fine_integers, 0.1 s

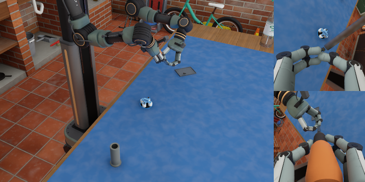R 474 -60 284, 2 68 -73, 71 -53 -47, 21, tips 0 -19 145, 12 20 146, -12 18 146. L 474 49 170, -6 -67 -74, -70 -50 51, 0, tips 0 6 129, 12 -5 130, -12 -3 130. Base. Camera 959 -1062 924, -41 68 -61, 85 52 1
47353,-5970,28398,-22496,-9211,-3866,2111,0,-1923,14499,1152,2013,14611,-1152,1782,14625,47404,4941,16981,22354,-9449,2916,0,0,589,12926,1151,-457,13038,-1152,-338,12966,0,0,0

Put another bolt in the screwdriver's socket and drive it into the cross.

47335,-5986,28488,-22502,-9216,-3872,642,0,370,13418,1151,-94,13802,-1151,-9,13842,47339,4830,17083,22357,-9450,2916,0,0,505,12826,1151,-190,12890,-1152,-181,12880,7,-10,-2
